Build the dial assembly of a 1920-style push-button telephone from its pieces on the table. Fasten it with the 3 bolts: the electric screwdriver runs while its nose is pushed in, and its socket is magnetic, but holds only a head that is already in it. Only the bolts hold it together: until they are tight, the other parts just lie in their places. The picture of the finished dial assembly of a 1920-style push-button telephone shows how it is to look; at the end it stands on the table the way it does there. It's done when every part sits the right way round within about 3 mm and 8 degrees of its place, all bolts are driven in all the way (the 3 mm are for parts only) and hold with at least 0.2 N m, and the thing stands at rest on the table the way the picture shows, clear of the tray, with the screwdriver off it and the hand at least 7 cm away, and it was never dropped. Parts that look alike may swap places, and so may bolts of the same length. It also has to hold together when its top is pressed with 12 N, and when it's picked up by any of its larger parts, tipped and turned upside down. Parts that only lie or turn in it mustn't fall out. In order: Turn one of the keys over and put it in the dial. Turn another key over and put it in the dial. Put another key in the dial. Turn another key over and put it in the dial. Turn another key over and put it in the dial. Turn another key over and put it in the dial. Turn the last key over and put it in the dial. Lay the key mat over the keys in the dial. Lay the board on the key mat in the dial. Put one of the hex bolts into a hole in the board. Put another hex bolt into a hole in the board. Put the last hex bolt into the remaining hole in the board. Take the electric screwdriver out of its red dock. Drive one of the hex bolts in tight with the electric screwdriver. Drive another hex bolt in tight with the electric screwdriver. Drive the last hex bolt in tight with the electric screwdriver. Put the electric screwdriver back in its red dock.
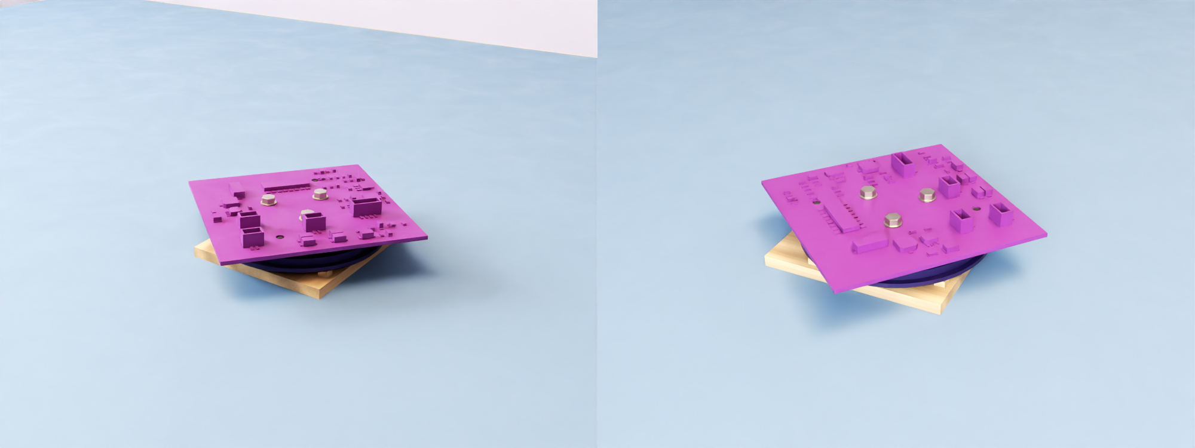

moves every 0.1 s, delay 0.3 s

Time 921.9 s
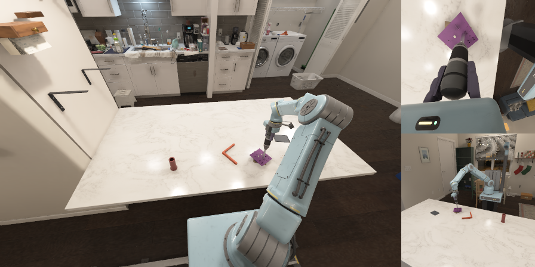C544 R607654390505598480516479404038e593563331

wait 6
R499502503499500501500
R499503506496500500500
R498503509495500500500
R498503509495500500500
R499503509495500500500
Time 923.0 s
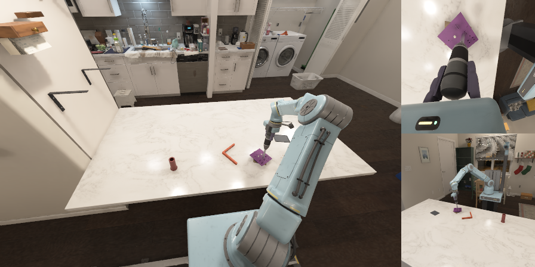C544 R607654391505597478516477404038e592565333

R499503509495501500500
R499503509495501500500
R498503509495500500500
R498503509495500500500
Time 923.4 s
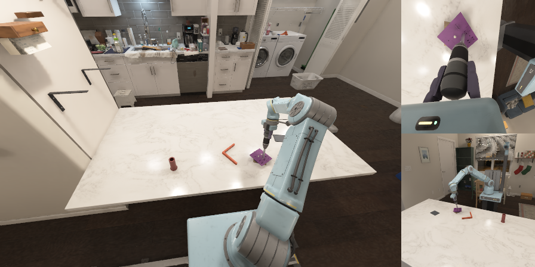C544 R607654395507595469516468407038e589571339

R499504509495500500500
R500503509495500500500
R499503509495500500500
R499502506497500500500
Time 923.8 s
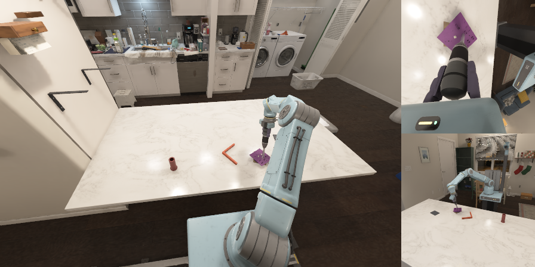C544 R606655399508591460515459410038e586579346

hold
hold
hold
hold
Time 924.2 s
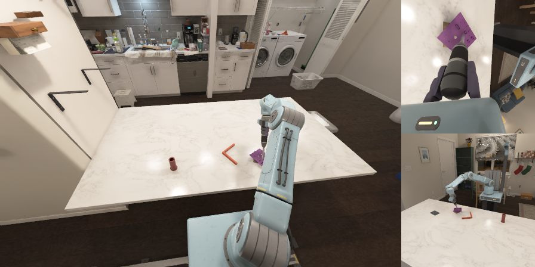C544 R605656401509588454515453413038e583585350

hold
hold
hold
hold
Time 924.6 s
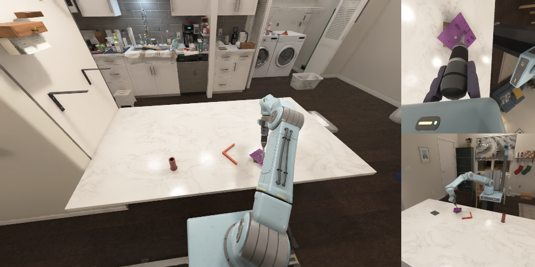C544 R605656401509588454515453413038e583585350

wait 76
R500499501
R500497501
R500495501
R500494500
R500495500
R500497500499501500500
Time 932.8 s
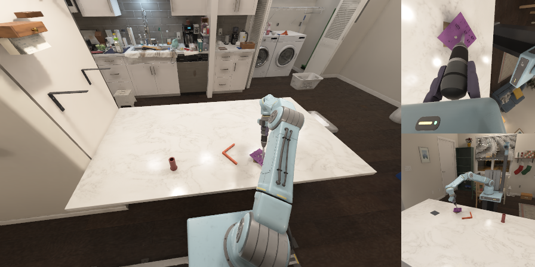C544 R605656402509589454515454413038e583585350

hold
R500499500
hold
hold
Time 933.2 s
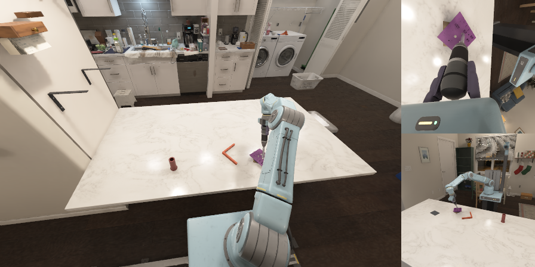C544 R605655402508588454514453413038e583585350

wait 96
R500495499501500500500
R500489497503499500500
R502488492507499501500
R504490488513500502500
R504491484516501503500
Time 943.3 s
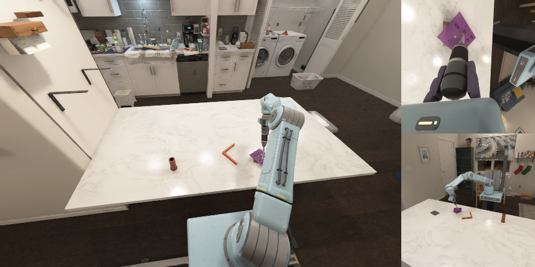C544 R605654401508589454514454413038e583584349

R503491483517500503500
R502491484517500503500
R502491483517500503500e517469461
R501492485515500502500
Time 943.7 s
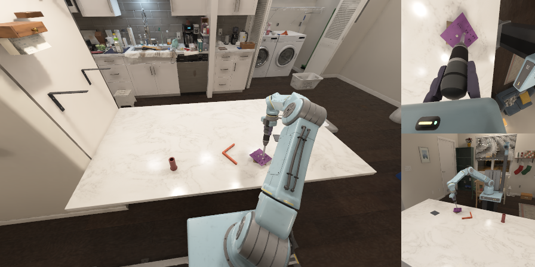C544 R607650396505596473516473405038e591565335

R500493489511500502500
R499496495506500501500
hold
hold
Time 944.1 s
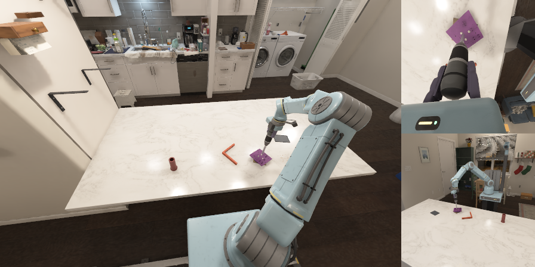C544 R608647389501600497517496402038e596555321

hold
hold
hold
hold
hold
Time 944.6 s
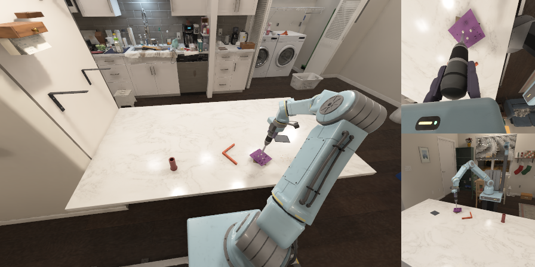C544 R608647389501600500517499401038e596554319

R500498500
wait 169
R500499500
R501501500
R501503500
R502504500
R502504500501500500500
R502504501
R501504500
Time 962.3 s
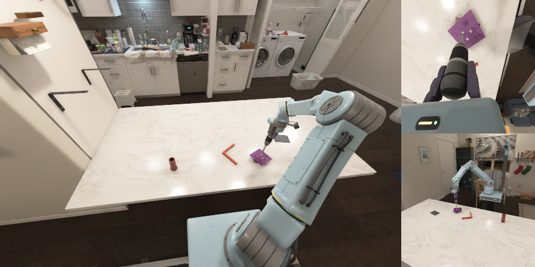C544 R608648389501600500517499401038e597555320

R501503500
R501503500
R500503501
R500503501
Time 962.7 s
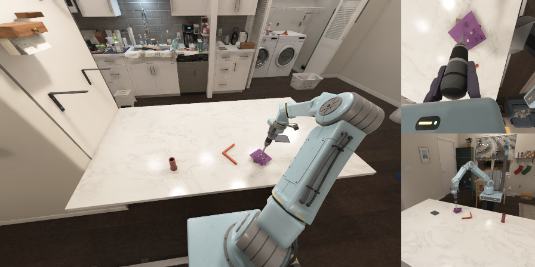C544 R609651389501600500517500401038e598556320

R500503500
R500502499
R499502499
R499503500
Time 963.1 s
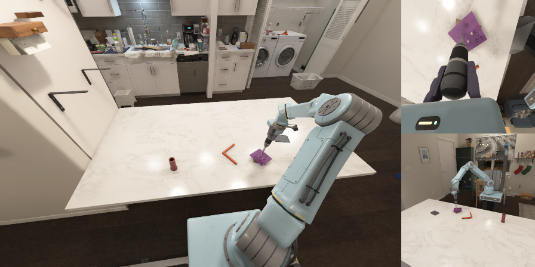C544 R609652389501600500517500401038e598557321

R500503500
R500503500
R500504499
R500505500500500501500
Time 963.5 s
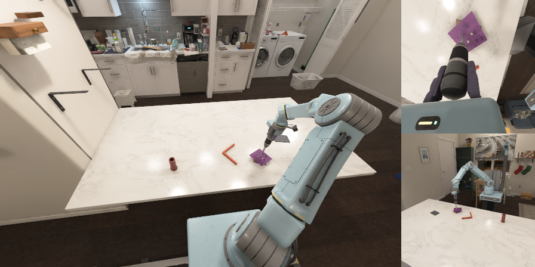C544 R609653389501600501517500401038e598557321

R499505500
hold
R501505500
R500505500
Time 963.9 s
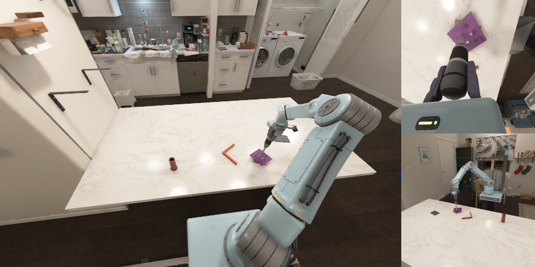C544 R609653389500600500517500401038e599558322

R501505500
hold
R501504501
hold
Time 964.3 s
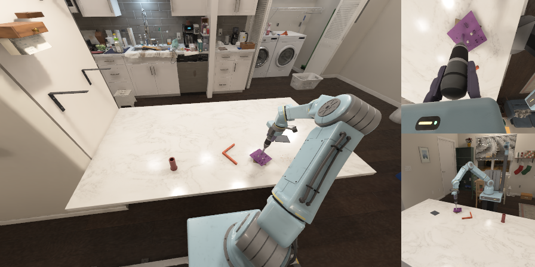C544 R609654389500600500517500401038e599558322

hold
R500505500
hold
hold
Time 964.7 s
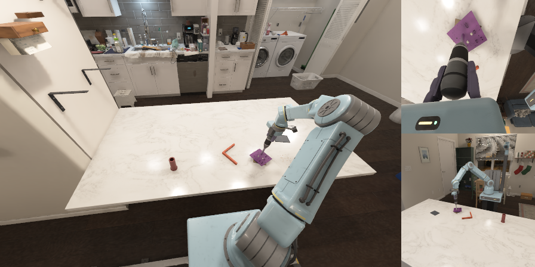C544 R609655389500600500517500401038e599558322

hold
hold
R500505501
hold
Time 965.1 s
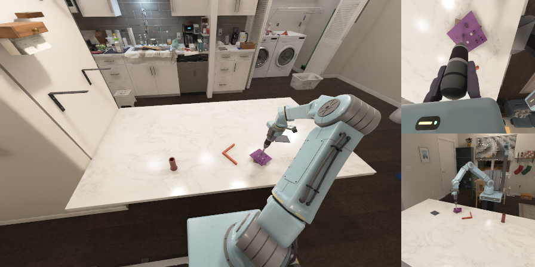C544 R609655389500600500517500401038e599558322

hold
R501506500
hold
hold
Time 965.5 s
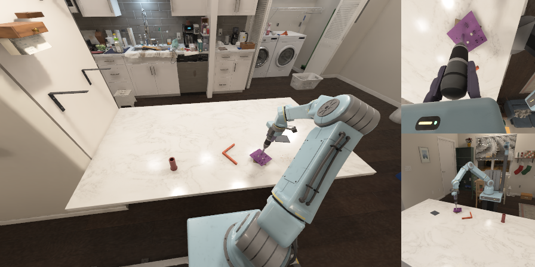C544 R609655389500600500517500401038e599558322

R500506501
hold
hold
hold
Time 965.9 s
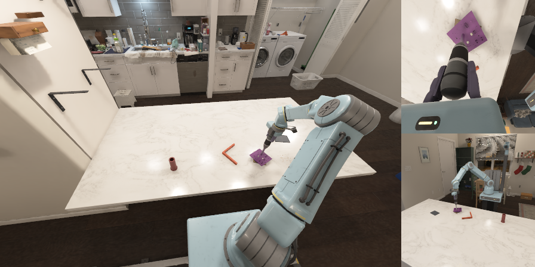C544 R609655389500600500517500401038e599558322

hold
R501506500
hold
hold
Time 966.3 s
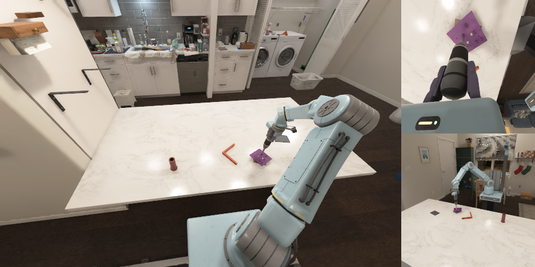C544 R609655389500600500518500402038e599558322

hold
hold
hold
hold
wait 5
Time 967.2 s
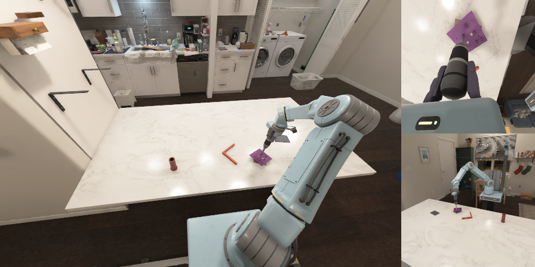C544 R609655389500600500517500401038e599558322

hold
R501507498502500500500
R502508493505500500500
R502508490507500501500
R502509490507500501500
R502509491507501501500
R502509491507501501500
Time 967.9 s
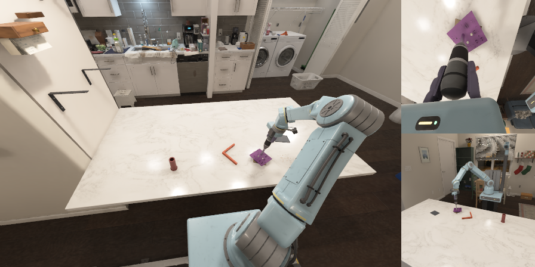C544 R609656387499600506517506402038e601556318

R502509491507500501500
R502509491507500500500
R502509491507500500500
R502510492507500501500
